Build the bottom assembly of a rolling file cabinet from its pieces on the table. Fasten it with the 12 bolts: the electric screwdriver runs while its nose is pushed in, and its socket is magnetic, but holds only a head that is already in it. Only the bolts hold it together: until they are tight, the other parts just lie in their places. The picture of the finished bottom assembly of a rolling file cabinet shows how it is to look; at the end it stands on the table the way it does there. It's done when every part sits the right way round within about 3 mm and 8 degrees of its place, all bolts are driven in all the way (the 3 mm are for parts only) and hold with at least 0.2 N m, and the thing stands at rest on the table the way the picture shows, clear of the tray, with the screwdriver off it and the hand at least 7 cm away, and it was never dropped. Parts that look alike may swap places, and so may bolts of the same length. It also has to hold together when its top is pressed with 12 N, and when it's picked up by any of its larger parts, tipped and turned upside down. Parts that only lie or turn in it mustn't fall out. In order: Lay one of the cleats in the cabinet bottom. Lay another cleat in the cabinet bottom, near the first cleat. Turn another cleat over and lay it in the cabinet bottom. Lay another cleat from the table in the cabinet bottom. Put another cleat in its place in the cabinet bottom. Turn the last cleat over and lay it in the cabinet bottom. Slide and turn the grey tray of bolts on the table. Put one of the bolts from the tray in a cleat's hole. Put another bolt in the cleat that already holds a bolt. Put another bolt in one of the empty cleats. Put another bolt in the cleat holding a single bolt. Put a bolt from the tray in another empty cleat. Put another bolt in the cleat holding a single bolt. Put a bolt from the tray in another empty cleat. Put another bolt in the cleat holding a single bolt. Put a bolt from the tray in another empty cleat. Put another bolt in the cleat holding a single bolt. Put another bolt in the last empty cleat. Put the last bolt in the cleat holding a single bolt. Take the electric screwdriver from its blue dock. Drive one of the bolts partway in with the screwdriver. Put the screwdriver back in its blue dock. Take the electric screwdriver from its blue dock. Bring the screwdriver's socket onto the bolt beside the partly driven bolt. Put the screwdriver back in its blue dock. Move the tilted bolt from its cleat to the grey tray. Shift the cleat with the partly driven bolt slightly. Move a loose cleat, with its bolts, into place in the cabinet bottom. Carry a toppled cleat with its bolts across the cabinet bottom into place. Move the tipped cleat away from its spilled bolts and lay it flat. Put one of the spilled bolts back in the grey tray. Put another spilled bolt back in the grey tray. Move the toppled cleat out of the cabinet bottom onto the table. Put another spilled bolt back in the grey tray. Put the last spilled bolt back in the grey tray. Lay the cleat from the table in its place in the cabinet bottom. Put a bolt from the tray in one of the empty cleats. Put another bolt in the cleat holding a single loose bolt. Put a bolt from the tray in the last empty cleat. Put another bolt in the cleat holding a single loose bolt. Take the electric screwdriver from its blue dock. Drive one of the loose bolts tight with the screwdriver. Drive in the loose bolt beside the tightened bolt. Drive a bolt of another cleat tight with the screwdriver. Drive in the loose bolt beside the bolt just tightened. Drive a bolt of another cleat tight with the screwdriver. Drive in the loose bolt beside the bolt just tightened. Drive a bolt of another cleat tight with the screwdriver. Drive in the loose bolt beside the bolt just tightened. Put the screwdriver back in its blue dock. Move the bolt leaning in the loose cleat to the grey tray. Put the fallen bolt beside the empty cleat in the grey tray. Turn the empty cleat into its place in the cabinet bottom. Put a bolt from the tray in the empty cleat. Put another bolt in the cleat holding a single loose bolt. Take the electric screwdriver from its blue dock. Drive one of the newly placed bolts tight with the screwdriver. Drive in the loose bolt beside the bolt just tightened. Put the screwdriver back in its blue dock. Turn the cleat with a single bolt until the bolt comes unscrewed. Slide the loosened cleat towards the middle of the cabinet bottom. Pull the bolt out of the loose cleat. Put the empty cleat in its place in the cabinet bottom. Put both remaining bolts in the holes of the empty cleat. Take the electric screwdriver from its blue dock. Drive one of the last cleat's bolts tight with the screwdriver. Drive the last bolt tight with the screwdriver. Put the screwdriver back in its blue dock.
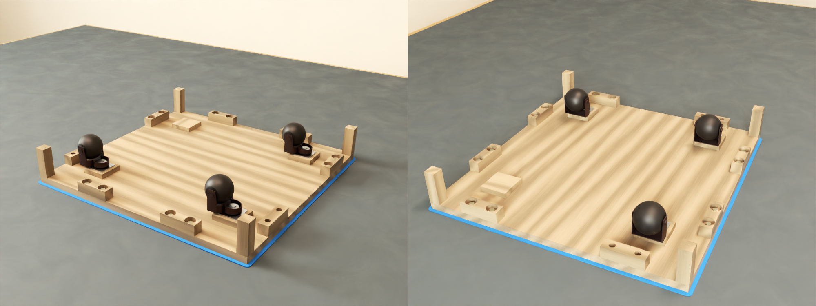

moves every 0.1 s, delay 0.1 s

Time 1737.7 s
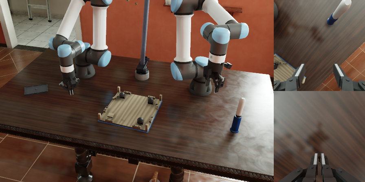C534 R396749616501600499410500456006 L595697547500600501542501409062

R456506528501517501500
R456508528501516501500
R455509529501517501500
R456509528501517501500
R456509528501517502500
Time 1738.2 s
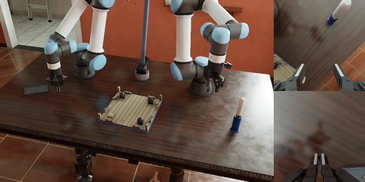C534 R372753632501600499401501486006 L595697547500600501542501409062

R456510529501517501500
R456510529501516501500
R457510528501516501500
R462508523501514501500
R469506518501511501500
